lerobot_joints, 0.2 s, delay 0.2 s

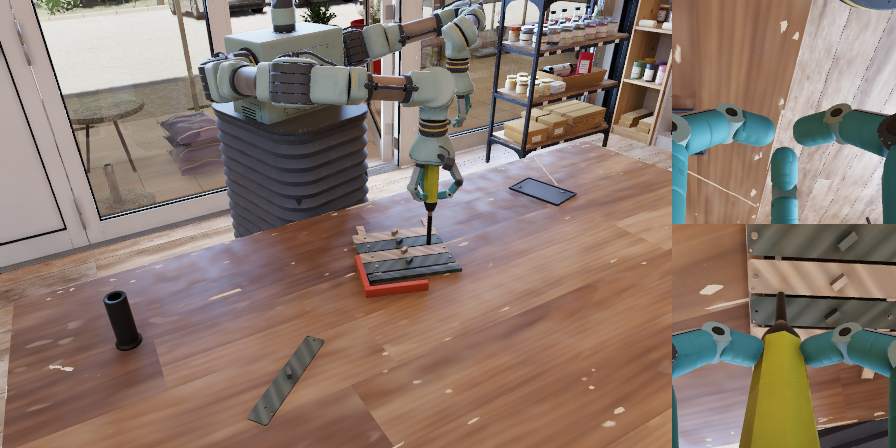R joints 100 11 -104 77 -108 98 3, 555 -28 133, 0 -1 -100, -86 -51 0, 25, tips 0 -22 132, 18 9 132, -16 10 131. L joints 113 64 -106 129 -113 106 -122, 369 296 173, 0 -1 -100, -88 -47 0, 15, tips 0 15 132, 13 -8 133, -14 -8 133. Torso joints 286. Base. Camera 1198 -836 654, -67 56 -49, 66 75 -5
{"right_j1.pos": 100.3, "right_j2.pos": 11.2, "right_j3.pos": -103.8, "right_j4.pos": 76.7, "right_j5.pos": -107.8, "right_j6.pos": 97.7, "right_j7.pos": 3.2, "right_grip.pos": 17, "right_thumb_x.pos": 0.0, "right_thumb_y.pos": -22.5, "right_thumb_z.pos": 132.2, "right_index_x.pos": 18.0, "right_index_y.pos": 9.2, "right_index_z.pos": 131.6, "right_middle_x.pos": -15.6, "right_middle_y.pos": 10.2, "right_middle_z.pos": 130.7, "left_j1.pos": 113.2, "left_j2.pos": 63.9, "left_j3.pos": -105.7, "left_j4.pos": 129.4, "left_j5.pos": -112.6, "left_j6.pos": 105.8, "left_j7.pos": -121.7, "left_grip.pos": 10, "left_thumb_x.pos": 0.0, "left_thumb_y.pos": 15.3, "left_thumb_z.pos": 132.3, "left_index_x.pos": 13.4, "left_index_y.pos": -7.6, "left_index_z.pos": 132.6, "left_middle_x.pos": -13.7, "left_middle_y.pos": -7.6, "left_middle_z.pos": 132.9, "t1.pos": 286.0, "forward.pos": 0.0, "left.pos": 0.0, "turn_left.pos": 0.0}

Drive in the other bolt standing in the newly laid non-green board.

{"right_j1.pos": 102.0, "right_j2.pos": 11.0, "right_j3.pos": -103.5, "right_j4.pos": 76.6, "right_j5.pos": -106.9, "right_j6.pos": 99.1, "right_j7.pos": 2.6, "right_grip.pos": 7, "right_thumb_x.pos": 0.0, "right_thumb_y.pos": -12.9, "right_thumb_z.pos": 126.1, "right_index_x.pos": 7.8, "right_index_y.pos": 1.8, "right_index_z.pos": 123.8, "right_middle_x.pos": -6.9, "right_middle_y.pos": 3.0, "right_middle_z.pos": 123.2, "left_j1.pos": 113.2, "left_j2.pos": 64.0, "left_j3.pos": -105.7, "left_j4.pos": 129.5, "left_j5.pos": -112.6, "left_j6.pos": 105.8, "left_j7.pos": -121.6, "left_grip.pos": 10, "left_thumb_x.pos": 0.0, "left_thumb_y.pos": 15.3, "left_thumb_z.pos": 132.3, "left_index_x.pos": 13.4, "left_index_y.pos": -7.6, "left_index_z.pos": 132.6, "left_middle_x.pos": -13.7, "left_middle_y.pos": -7.6, "left_middle_z.pos": 132.9, "t1.pos": 286.1, "forward.pos": 0.0, "left.pos": 0.0, "turn_left.pos": 0.0}
